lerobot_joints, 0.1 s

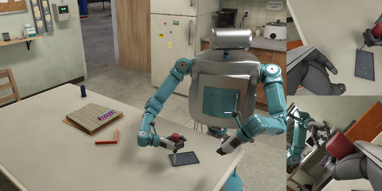R joints 40 32 -30 66 127 -84 -3, 457 -143 141, -66 75 -2, 75 66 -8, 0, tips 35 65 102, 20 39 66, 5 39 65. L joints 65 13 -37 75 70 -99 34, 510 35 178, -66 -34 -68, -74 44 50, 14, tips 15 -26 124, 15 -68 125, 7 -44 74. Torso joints 267. Base. Camera 1510 26 899, -85 -32 -43, -34 94 -3
{"right_j1.pos": 39.6, "right_j2.pos": 31.6, "right_j3.pos": -29.8, "right_j4.pos": 65.6, "right_j5.pos": 127.2, "right_j6.pos": -84.4, "right_j7.pos": -3.1, "right_grip.pos": 0, "right_thumb_x.pos": 34.8, "right_thumb_y.pos": 65.2, "right_thumb_z.pos": 102.4, "right_index_x.pos": 20.4, "right_index_y.pos": 38.7, "right_index_z.pos": 66.4, "right_middle_x.pos": 5.0, "right_middle_y.pos": 38.6, "right_middle_z.pos": 65.5, "left_j1.pos": 64.7, "left_j2.pos": 12.5, "left_j3.pos": -36.6, "left_j4.pos": 75.2, "left_j5.pos": 69.9, "left_j6.pos": -98.7, "left_j7.pos": 34.4, "left_grip.pos": 15, "left_thumb_x.pos": 15.0, "left_thumb_y.pos": -26.2, "left_thumb_z.pos": 124.3, "left_index_x.pos": 15.1, "left_index_y.pos": -67.7, "left_index_z.pos": 124.9, "left_middle_x.pos": 6.5, "left_middle_y.pos": -43.6, "left_middle_z.pos": 74.0, "t1.pos": 267.5, "forward.pos": 0.0, "left.pos": 0.0, "turn_left.pos": 0.0}

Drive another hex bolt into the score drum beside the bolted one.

{"right_j1.pos": 39.0, "right_j2.pos": 32.4, "right_j3.pos": -29.6, "right_j4.pos": 68.3, "right_j5.pos": 126.7, "right_j6.pos": -83.8, "right_j7.pos": -3.6, "right_grip.pos": 0, "right_thumb_x.pos": 33.7, "right_thumb_y.pos": 68.1, "right_thumb_z.pos": 100.7, "right_index_x.pos": 21.3, "right_index_y.pos": 46.8, "right_index_z.pos": 56.5, "right_middle_x.pos": 4.8, "right_middle_y.pos": 46.5, "right_middle_z.pos": 57.6, "left_j1.pos": 64.6, "left_j2.pos": 12.5, "left_j3.pos": -36.6, "left_j4.pos": 75.3, "left_j5.pos": 69.9, "left_j6.pos": -98.7, "left_j7.pos": 34.4, "left_grip.pos": 15, "left_thumb_x.pos": 15.2, "left_thumb_y.pos": -26.7, "left_thumb_z.pos": 124.3, "left_index_x.pos": 15.1, "left_index_y.pos": -67.6, "left_index_z.pos": 124.9, "left_middle_x.pos": 6.5, "left_middle_y.pos": -43.6, "left_middle_z.pos": 74.1, "t1.pos": 267.6, "forward.pos": 0.0, "left.pos": -0.2, "turn_left.pos": 0.0}
